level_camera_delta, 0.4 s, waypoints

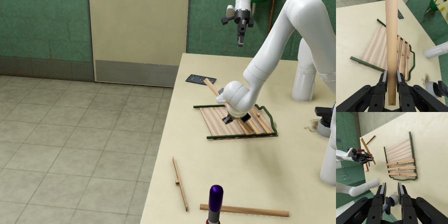R 353 584 1762, -8 70 -71, 8 71 70, 26. L 287 738 1338, 16 63 76, 76 -57 31, 18. Camera 884, 1 48 88, 100 -3 0

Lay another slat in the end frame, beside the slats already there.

R494508488494500501500 L510490540518488474482
